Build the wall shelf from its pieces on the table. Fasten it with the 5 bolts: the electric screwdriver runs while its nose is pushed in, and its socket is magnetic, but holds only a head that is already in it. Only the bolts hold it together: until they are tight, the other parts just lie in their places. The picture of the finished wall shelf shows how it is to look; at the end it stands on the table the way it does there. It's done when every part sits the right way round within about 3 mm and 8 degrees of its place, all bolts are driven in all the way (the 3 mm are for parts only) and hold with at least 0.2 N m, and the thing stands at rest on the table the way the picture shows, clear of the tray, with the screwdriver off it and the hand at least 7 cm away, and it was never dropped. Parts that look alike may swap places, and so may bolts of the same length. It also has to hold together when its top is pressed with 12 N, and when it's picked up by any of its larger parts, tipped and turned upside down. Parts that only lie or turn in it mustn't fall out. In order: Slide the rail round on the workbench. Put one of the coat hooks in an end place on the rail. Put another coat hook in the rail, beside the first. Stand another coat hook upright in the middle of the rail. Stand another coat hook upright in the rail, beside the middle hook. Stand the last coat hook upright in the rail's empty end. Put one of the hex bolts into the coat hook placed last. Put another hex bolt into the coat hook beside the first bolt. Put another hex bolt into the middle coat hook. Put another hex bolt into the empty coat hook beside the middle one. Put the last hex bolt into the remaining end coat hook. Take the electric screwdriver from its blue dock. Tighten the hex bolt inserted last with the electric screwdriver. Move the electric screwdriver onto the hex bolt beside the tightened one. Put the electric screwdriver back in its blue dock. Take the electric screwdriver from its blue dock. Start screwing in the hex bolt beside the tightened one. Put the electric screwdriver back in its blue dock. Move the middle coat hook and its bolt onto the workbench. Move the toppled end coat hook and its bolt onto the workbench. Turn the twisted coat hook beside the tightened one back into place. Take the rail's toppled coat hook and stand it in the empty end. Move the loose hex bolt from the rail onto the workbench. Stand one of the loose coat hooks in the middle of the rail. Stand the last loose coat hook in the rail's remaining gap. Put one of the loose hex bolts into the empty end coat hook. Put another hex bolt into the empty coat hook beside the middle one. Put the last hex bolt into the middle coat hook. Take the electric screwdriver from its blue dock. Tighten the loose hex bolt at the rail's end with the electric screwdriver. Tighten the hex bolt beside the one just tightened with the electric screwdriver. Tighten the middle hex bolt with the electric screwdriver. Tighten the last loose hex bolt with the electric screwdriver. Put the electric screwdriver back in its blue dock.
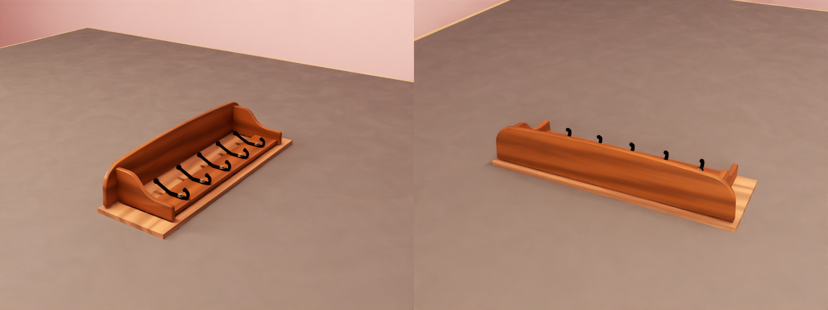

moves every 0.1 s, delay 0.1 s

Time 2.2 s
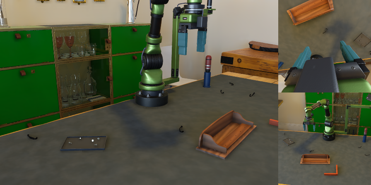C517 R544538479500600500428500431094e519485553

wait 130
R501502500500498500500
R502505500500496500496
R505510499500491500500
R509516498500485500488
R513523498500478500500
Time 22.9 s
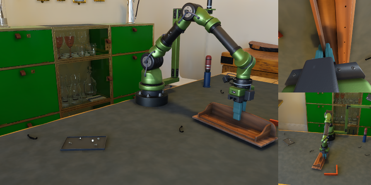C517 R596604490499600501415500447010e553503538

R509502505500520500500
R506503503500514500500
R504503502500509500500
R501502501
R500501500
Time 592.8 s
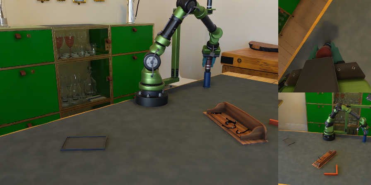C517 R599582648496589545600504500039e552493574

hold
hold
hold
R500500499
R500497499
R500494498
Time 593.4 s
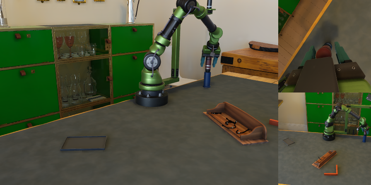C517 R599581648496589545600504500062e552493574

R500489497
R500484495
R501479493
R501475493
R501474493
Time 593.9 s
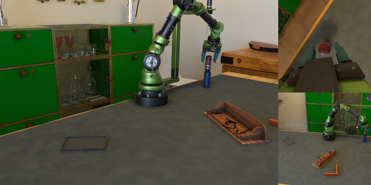C517 R599574645497589545600504500062e548491573

R500475493
R500479493
R500483495
R500488497
R500493498
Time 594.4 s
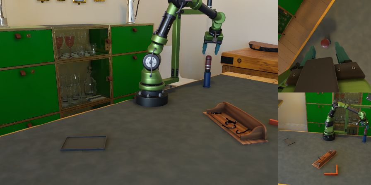C517 R600561642497589545600504500062e541488572

R500497499
hold
hold
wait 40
R501500498499501500500
R502500495499503500500
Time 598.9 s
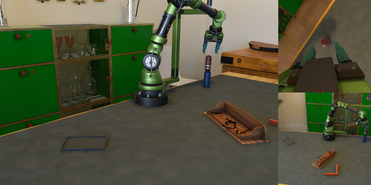C517 R600560641497589545600504500062e541488572

R504499489499505501500
R506499482499509502500
R508500474498513503503
R510502465497516504500
R511504458497519505496
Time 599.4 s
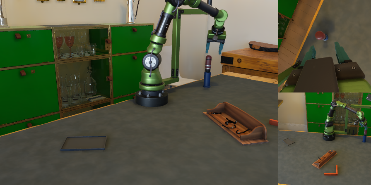C517 R603559631501591542598507483062e538486571

R511505455497521505500
R510507453496521505490
R509508452496521505500
R507509451497521505489
R506509451497521504500
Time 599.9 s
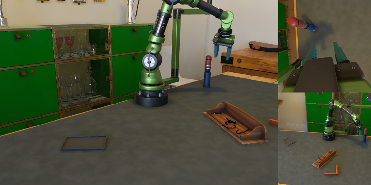C517 R609562608507593536585513449055e533485568

R504510451497520504496
R503510451497519505500
R502510451497519505497
R500511452497520504500
R499512452498519504496
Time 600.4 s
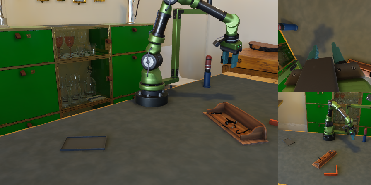C517 R611568578512596526554516418044e532485565

R498512451498519504500
R496511451497519504496
R494512452497519504500
R494512453498519504497
R492512453498519504500
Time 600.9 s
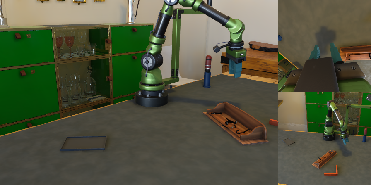C517 R609575551512598518519515403033e534486560

R491512453498519504496
R490513453498519504500
R489514453498519504500
R487515454498519504500
R486515455497520504497
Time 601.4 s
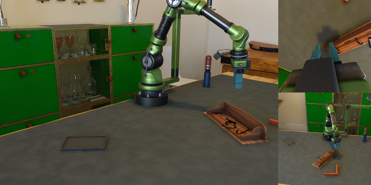C517 R604583524510599511481512403029e538489553

R485515456497520504500
R484516457498520504500
R483517458498519504500
R483518460498518504500
R482519463498517504500
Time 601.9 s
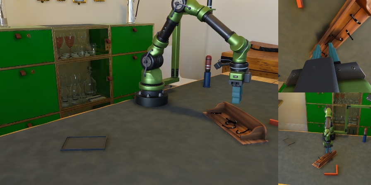C517 R596592500504600504446506416026e543494544

R484517469498515503500
R488514476498512503500
R492511484499508502500
R495507490499505501500
R497503495
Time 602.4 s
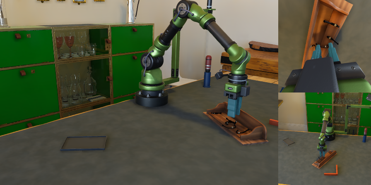C517 R589600486500600501428500431026e548500537

hold
R500500500500500500500
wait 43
R500498500
R500496501500499500500
R499491502500494500500
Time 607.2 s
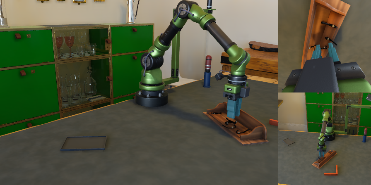C517 R589600485499600500427500432026e548500536

R498486504500489500500
R497481507500483500500
R496480510500478500500
R495481513500472500500
R495483515500466500500
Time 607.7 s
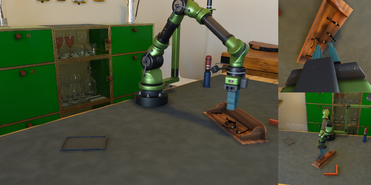C517 R587592488500600500447500415026e543496540

R495488516500463500500
R494493517500462500500
R494497517500461501500
R495500517500461501500
R495503517501462500500
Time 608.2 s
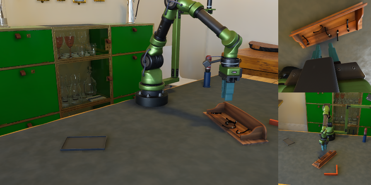C517 R584586496500600499507499400026e535490545

R494505517501462500500
R494510517500462500500
R495516517500463500500
R495520515500467500500
R495523513500471500500
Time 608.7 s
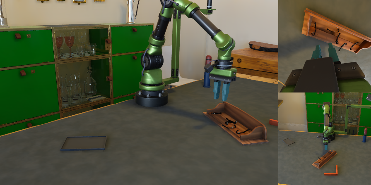C517 R581591507500600499577500436026e531488547

R496525510500477500500
R498524507501484500500
R499520504500490500500
R499515503500495500500
R500509502
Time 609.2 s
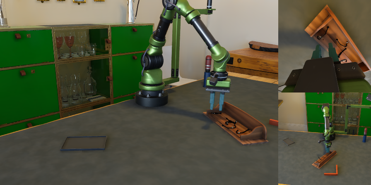C517 R579603512500600499596500471026e534491543

R500505500
R500503499
hold
R500500500
hold
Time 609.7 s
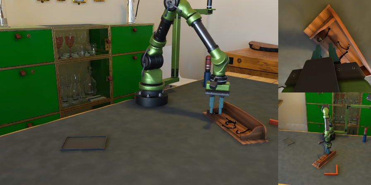C517 R579606512500600500596500472026e535492541

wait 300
R500499500
R500498500
R501494499500501500505
R503489499500504500500
R505485497500508500512
R508482495500513500500
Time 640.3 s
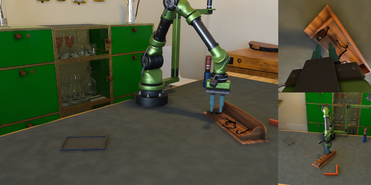C517 R580603512500600500595500469026e534491543

R511480494500519500531
R514479491500524500500
R517482490500528500540
R518488489500532500540
R519494490500532500540
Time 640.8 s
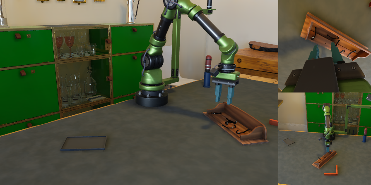C517 R586593508500600500576500435047e535490545

R518500490500530500529e517508497
R515503491500526500519
R512505493500520500500
R509507495500515500500
R505506497499509500500
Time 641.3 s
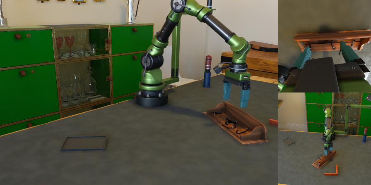C517 R595593503500600500533500406094e543494543

R503504499499505500500
R501502499500502500500
hold
hold
hold
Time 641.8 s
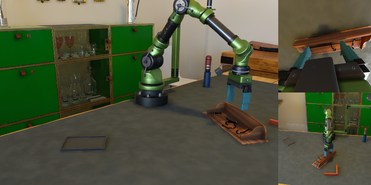C517 R597595502499600500523500403094e545496542

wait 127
R500499500500501500500
R500498500500502500500
R499498500501506499500
R498498501503511499495
R497498501505518499500
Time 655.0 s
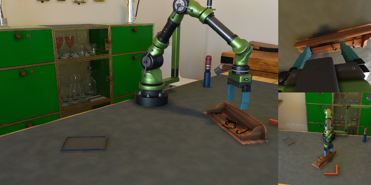C517 R597594502500600500519500402094e545495542

R496499500506524499487
R495501500507529499500
R495502501508534499482
R495502501509537500500
R495502500510537500488
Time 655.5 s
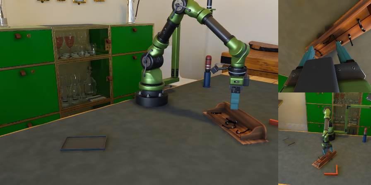C517 R594594503506599513463514408070e544496541

R496502499511537500500
R496503498511537501488
R497503498511537502500
R497503497512537502488
R497503497512537502500
